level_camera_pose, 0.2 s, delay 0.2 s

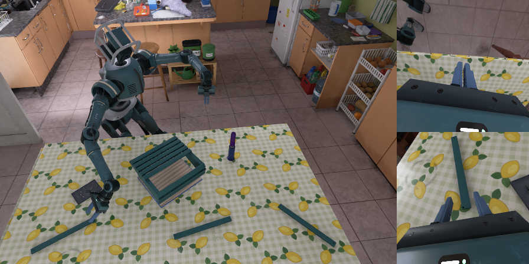R -581 1228 658, -62 68 -40, -54 0 84, 49. L 38 1074 1401, 1 100 0, 100 -1 -5, 5. Base. Camera 1283, -1 70 72, 100 2 0
R355807414438568460446500584049 L509768600501600500600499495005 B500500500

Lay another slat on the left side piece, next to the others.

R353813414430556455446500584044 L509768600501600500600499495007
